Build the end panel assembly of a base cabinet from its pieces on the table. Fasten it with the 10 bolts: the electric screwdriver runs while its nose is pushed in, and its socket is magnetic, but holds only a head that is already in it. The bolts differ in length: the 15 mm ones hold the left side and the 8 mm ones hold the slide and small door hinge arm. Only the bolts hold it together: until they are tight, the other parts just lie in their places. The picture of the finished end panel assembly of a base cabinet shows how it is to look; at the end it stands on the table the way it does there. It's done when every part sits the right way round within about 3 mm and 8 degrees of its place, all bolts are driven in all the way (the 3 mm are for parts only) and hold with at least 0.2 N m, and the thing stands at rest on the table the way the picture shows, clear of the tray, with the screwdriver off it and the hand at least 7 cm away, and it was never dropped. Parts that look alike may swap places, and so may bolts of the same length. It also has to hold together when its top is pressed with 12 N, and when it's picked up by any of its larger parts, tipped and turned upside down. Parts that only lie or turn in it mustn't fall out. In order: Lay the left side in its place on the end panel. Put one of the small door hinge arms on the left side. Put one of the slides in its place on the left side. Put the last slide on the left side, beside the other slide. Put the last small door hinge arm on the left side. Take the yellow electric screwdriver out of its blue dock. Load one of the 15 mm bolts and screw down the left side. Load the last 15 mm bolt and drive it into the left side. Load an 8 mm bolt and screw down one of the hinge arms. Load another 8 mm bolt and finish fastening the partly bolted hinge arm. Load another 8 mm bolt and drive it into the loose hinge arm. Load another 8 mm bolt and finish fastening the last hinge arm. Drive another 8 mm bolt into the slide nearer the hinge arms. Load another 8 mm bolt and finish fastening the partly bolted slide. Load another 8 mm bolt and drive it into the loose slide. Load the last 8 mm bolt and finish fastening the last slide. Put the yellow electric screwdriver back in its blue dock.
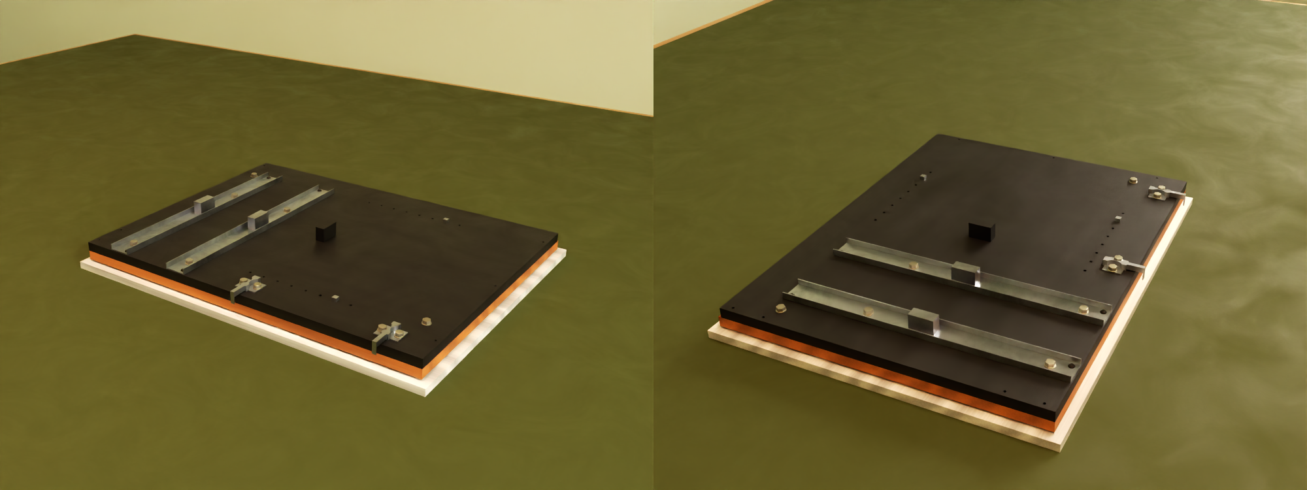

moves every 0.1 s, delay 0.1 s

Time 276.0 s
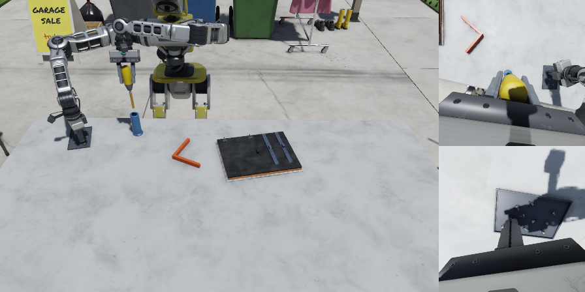C541 R348739530503600501440501580002e325660594 L408676543503593463400500492038e479632563

R522486499503474488500 L511499490500488500500
R528488499502469485500 L511502490500487500500
R530490500501467483500 L510504490500487500500
R530492499499466481500 L510507489500488500500
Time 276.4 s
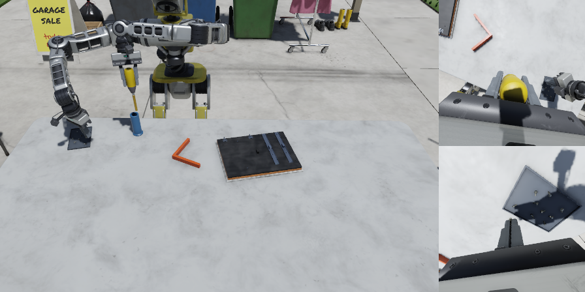C541 R360734530522597510413514547002e327661590 L413677538510593464404500473038e479632562

R529492498497466480500 L510509489500489500500
R530492499494466479500 L509509490500490500500
R531492499492466477500e508506489 L507507490500493500500
R530492499490468477500 L506504491500496500500
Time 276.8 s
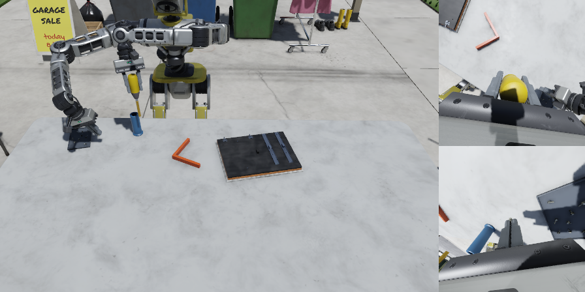C541 R373730529544587520411546497002e330664585 L417681533515593466409500460038e480635561

R529491499489471477500 L506501491
R528491501488472477500 L505500491
R528493501486473476500 L505501491
R528495499484475475500 L505500492
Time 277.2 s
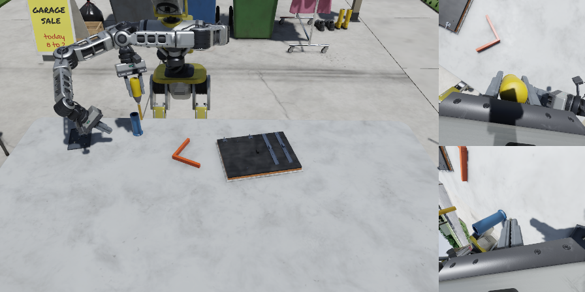C541 R384727529561574528438566458002e333668582 L419682530515593466409500458038e481636561

R528495499483477474500 L505500493
R530495498480478473500 L506500494
R530495498479479472500 L506501493
R529494499478481472500 L505501493
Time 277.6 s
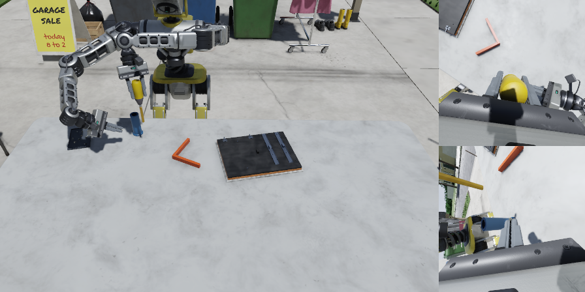C541 R397724529576555534486565426002e338675578 L421682526515593466409500458038e483636560

R528494499478484472500 L504500495
R527495500477486472500 L502499498
R527495500477488473500e521517494 L501499499
R527496499478491474500
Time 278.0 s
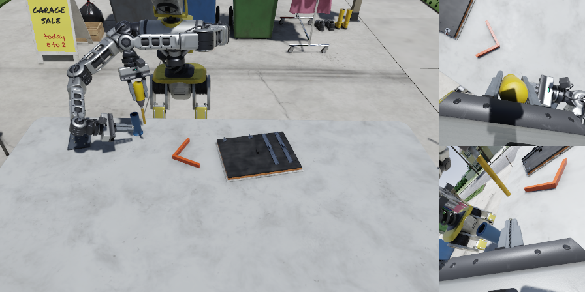C541 R411721528587529540532528409002e348686575 L423682524515593466409500458038e485636560

R527498499481494478500
R526500498488496485500
R522498498494498492500
R513499499
